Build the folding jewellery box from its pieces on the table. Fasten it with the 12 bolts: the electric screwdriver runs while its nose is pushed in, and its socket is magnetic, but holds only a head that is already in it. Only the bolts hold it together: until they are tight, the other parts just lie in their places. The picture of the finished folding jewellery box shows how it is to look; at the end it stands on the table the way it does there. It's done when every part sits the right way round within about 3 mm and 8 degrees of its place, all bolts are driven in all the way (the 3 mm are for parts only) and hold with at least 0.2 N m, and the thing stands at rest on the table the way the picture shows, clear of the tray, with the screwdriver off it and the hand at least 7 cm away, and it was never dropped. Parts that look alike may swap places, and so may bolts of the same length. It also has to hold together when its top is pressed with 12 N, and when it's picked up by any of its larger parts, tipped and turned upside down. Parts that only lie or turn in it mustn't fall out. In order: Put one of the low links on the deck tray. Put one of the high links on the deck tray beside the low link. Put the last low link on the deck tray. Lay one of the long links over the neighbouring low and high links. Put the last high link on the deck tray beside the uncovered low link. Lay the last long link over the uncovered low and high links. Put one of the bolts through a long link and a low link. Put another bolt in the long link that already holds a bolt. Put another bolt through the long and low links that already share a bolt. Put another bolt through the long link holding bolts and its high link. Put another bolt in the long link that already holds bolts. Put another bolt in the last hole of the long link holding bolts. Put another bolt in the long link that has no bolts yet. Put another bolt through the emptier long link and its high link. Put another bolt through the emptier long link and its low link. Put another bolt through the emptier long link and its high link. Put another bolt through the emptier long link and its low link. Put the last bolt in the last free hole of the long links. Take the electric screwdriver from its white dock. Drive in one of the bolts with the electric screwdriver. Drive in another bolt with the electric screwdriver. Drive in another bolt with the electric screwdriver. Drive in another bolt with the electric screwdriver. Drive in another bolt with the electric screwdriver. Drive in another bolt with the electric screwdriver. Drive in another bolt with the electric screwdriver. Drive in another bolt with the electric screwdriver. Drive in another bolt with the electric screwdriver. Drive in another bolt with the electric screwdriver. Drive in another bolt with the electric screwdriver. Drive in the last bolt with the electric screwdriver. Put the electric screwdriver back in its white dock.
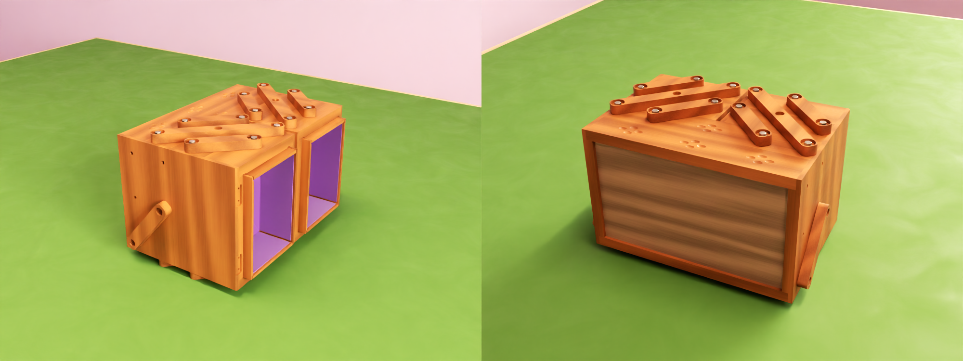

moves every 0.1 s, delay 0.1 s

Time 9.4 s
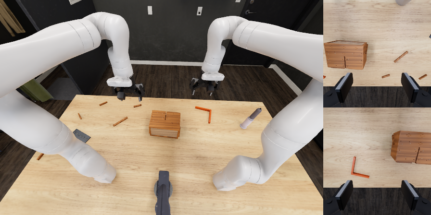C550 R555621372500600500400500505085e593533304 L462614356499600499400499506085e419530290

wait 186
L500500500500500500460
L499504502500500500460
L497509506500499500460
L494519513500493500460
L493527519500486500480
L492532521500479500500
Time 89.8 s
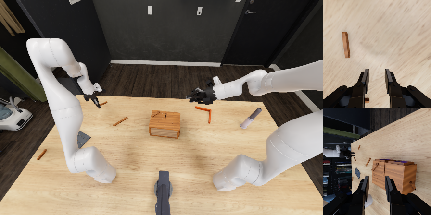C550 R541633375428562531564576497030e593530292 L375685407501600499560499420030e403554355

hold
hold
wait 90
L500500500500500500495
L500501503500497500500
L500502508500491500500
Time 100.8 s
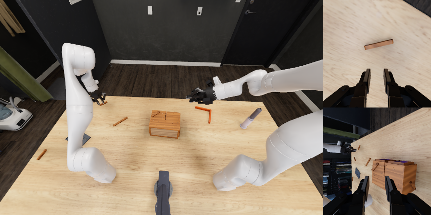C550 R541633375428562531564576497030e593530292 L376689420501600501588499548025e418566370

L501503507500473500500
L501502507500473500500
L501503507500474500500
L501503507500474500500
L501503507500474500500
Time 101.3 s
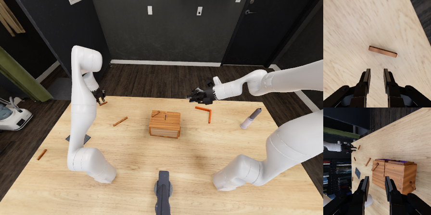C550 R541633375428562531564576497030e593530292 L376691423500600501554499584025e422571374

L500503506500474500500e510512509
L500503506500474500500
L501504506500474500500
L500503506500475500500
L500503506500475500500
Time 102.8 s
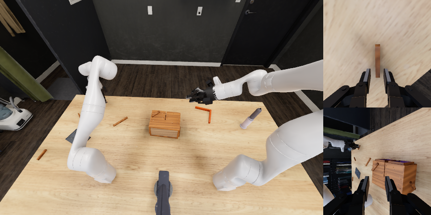C550 R541633375428562531564576497030e593530292 L376700433499600500441500581025e429588384

hold
hold
hold
hold
hold
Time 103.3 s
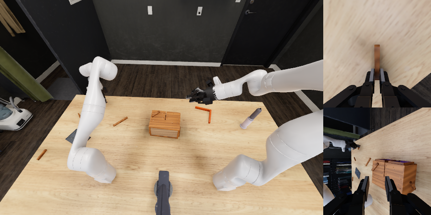C550 R541633375428562531564576497030e593530292 L376701433499600500441500581008e429589385

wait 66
L500498500
R498499501 L500493499
R496499504 L502486498e505493496
R491498507499499501500 L510477495500502500500
R487498509498497502500 L522471491500504499500
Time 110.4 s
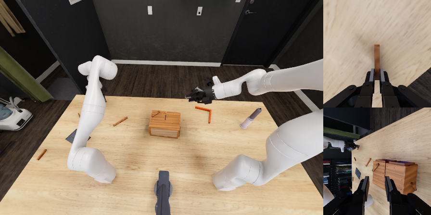C550 R539632377427562530564577497030e593531293 L377696432500600500442500581008e431585383

R482498512496495502500 L533470487500509498500
R478498516495494503500 L540474484500515496500
R473497518494492504500e513510538 L544478483500521494500
R472496519494492504500 L544477483500525493500
R471498519494492503500 L545478483501526492500e508473476
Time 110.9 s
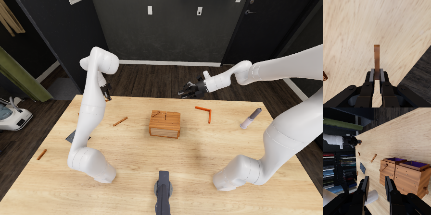C550 R527631385421560515560580497030e599535311 L398682424508600500469502595008e439569370

R471501517495492503500 L545477483502527492500
R474503513496495503500 L544479483503526493500
R479505509498498502500 L543480482504526493500
R484506504 L543481482504526492500
R488507501500500500500 L543479482505526492500
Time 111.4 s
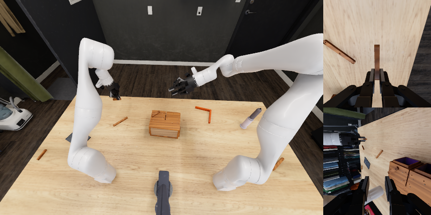C550 R515633391418557504557582497030e599541326 L421670414521598500518496598008e441555356

R492505500 L544480482506526492500
R495503500 L545479481507526492500
R498502501 L544479482507525492500e500483475
L543478483508525492500
R500500500 L543479483508525492500
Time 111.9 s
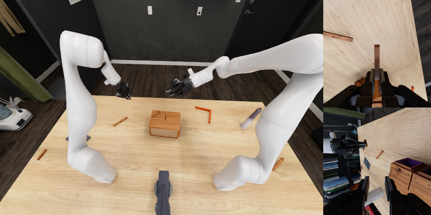C550 R512635391418557504557582497030e598541328 L445659405535594499559479578008e440545342

L542478483509525492500
L542478483510524492500
L544478483511524492500
L545479483511524492500
L544479484512523492500
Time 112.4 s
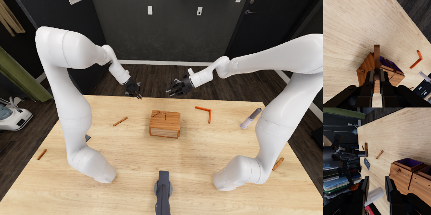C550 R512634391418557505557582497030e598541327 L468648395547588498582458539008e437538329

L545478483512522491500
L546477482512521492500
L546478482511518493500
L544481482509514495500
L538489484505508497500
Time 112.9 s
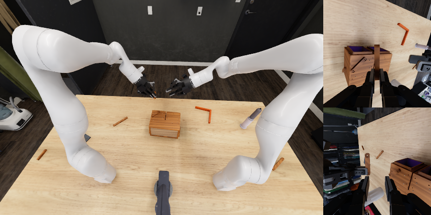C550 R512634391418558505557582497030e598541327 L492637386556582497583444499008e435535320

L531496488503503498500
L519504494
L509507498500500499500e507501501
L503506500
hold
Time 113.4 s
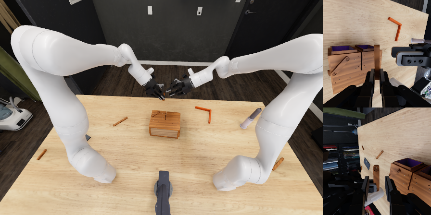C550 R512634391418558505557582497030e598541327 L501638383558581497581442495008e438535319

hold
hold
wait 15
R498502500500500500496
R494505499
R489509499
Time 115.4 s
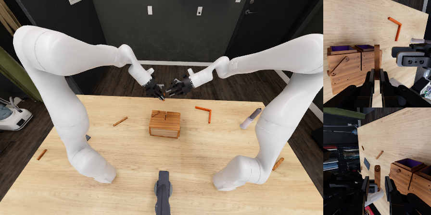C550 R511635391418558505557582497027e598541328 L501638383558581497581442495008e438535319

R486510500
R487510501
R491507501
R494505500
hold
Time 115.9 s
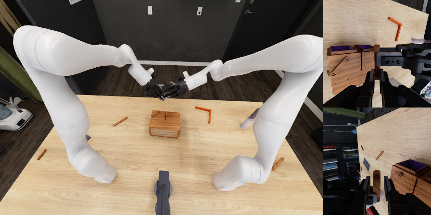C550 R505640392418558505557582497026e596543332 L501638383558581497581442495008e438535319

hold
hold
R501499500500500500474
hold
R500500501
hold
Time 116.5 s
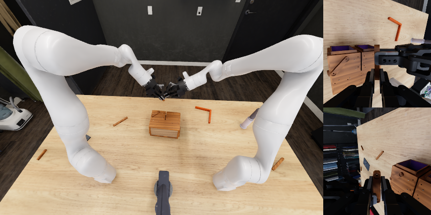C550 R505640391418558504557582497013e596543332 L501638383558581497581442495008e438535319

hold
hold
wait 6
L500499500500500500514
L500499500500500500510
hold
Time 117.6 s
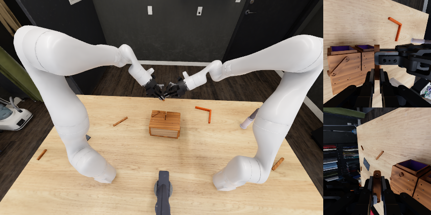C550 R505640392418558505557582496013e596544332 L502638383558582497581442495021e438535319

hold
hold
hold
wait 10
L499499500
L496495500
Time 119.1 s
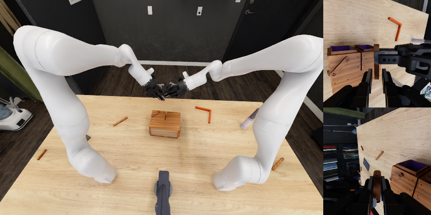C550 R505640391418558504557582497013e596543332 L501638383558582497581442495018e438535319

L493492500501499498540
L491492500502497491540
L492496499503495485540e478496495
L494499500504494484540
L498502499504494485540e482499502
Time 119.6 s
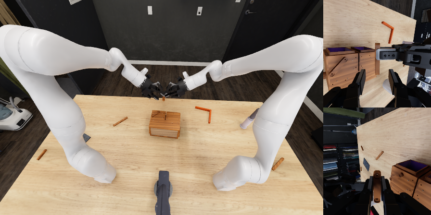C550 R505640391418558505557582497013e596543332 L498635383571571504571429497061e431533316

L499504499503494486524
L499504499503495486500e486502511
L499504498503495486500
L499504499503495486500
L500504499502496486500
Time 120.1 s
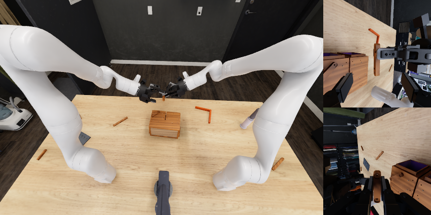C550 R505640391418558505557582497013e596543332 L497637382585551515551414499085e425534321

L500505500502496486500
L500506500503495486500
L500505500502496489500
L500503499501498494500
hold
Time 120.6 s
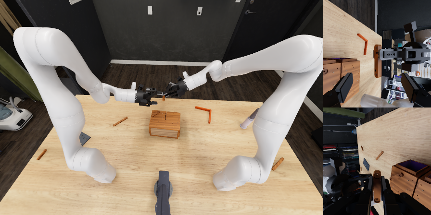C550 R505640391418558504557582497013e596543332 L497639382592532522534406498085e423539335

hold
L500500500
hold
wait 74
R500501498 L498499499500500500460
R499504494499501498500 L492497497500500500460
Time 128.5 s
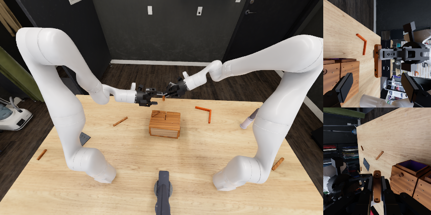C550 R505640391418558504557582497013e596543332 L497639382592532522533406498085e423540335

R497506491497503496500 L482497497500500500460
R496508489494505492500 L470499499499500501500
R497509489492506489500 L460504502498500502460
R498508492492506489500 L453510506496499505500
R499507494493506489500 L450516507494499508500
